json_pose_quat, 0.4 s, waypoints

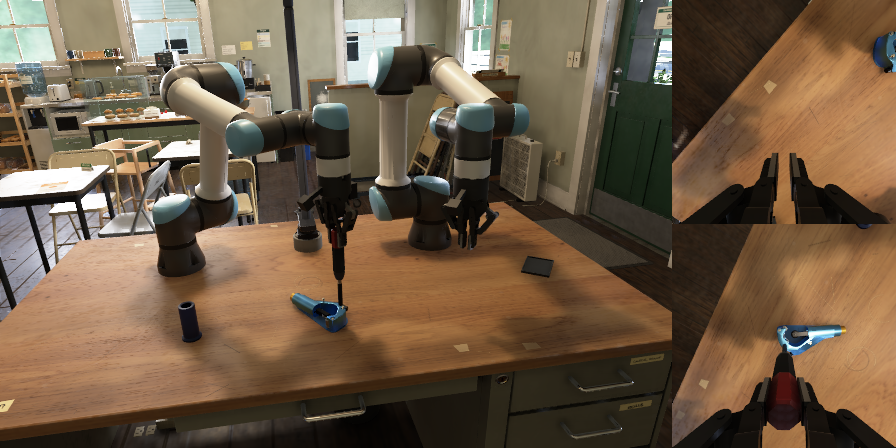R 489 41 242, 1 0 -100, -87 -50 -1, 27. L 554 334 231, 1 0 -100, -72 -69 -1, 12. Camera 1472 -83 659, -92 12 -37, 14 99 -4
{"right": {"position": [0.489, 0.041, 0.242], "rotation": [0.003, -0.866, 0.500, -0.003], "gripper": 0.027}, "left": {"position": [0.554, 0.334, 0.231], "rotation": [0.002, -0.919, 0.393, -0.005], "gripper": 0.012}}

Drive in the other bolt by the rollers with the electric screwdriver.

{"right": {"position": [0.483, 0.047, 0.239], "rotation": [0.004, -0.866, 0.500, -0.002], "gripper": 0.000}, "left": {"position": [0.553, 0.334, 0.231]}}
